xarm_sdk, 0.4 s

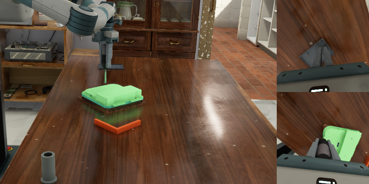R 501 -140 145, -2 -1 -100, 63 -78 -1, 35. L 477 297 37, 0 -1 -100, -91 41 0, 9. Base. Camera 544 -1973 654, 6 94 -33, 100 -5 4
right.set_servo_cartesian([501.3, -139.6, 144.8, -179.7, 1.0, 38.7])
right.set_gripper_position(232)
left.set_servo_cartesian([477.1, 296.5, 36.7, 180.0, -0.5, -114.0])
left.set_gripper_position(58)
base.move(0.0, 0.0, 0.0)

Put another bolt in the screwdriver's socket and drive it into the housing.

right.set_servo_cartesian([503.7, -142.7, 139.3, -179.7, 1.0, 38.7])
right.set_gripper_position(166)
left.set_gripper_position(62)
base.move(0.1, 0.1, 0.0)
